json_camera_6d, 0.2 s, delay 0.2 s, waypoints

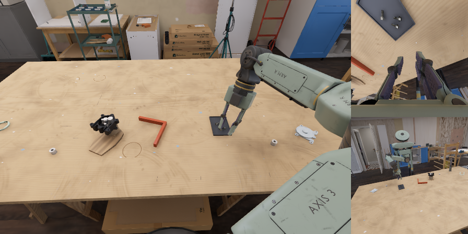R 191 35 636, -22 86 45, 78 44 -44, 30. Base. Camera 554, 0 -73 -68
{"arm": {"position": [0.191, 0.035, 0.636], "rotation": [0.581, -0.258, 0.772, 0.783, 0.436, -0.444], "gripper": 0.030}, "base": [0.000, 0.000, 0.000]}

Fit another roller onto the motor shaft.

{"arm": {"position": [0.286, 0.048, 0.635], "rotation": [0.872, 0.118, 0.476, 0.287, 0.664, -0.690], "gripper": 0.030}, "base": [0.000, 0.000, 0.000]}
